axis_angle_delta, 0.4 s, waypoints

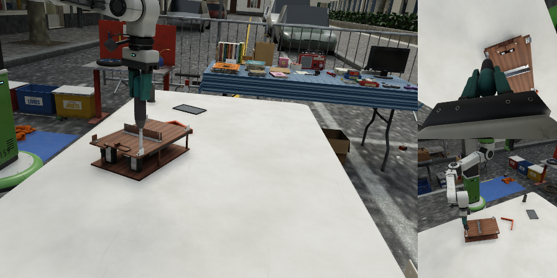R 759 -425 1022, -2 -3 -100, -87 49 0, 32. Base. Camera 1051 -1332 1266, -9 93 -36, 99 13 7

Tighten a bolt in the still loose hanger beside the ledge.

position: 0.0 0.1 -0.5; rotation: -0.69 -0.72 0.12 0.1; gripper: 0.0
base: 0.0 0.0 0.0
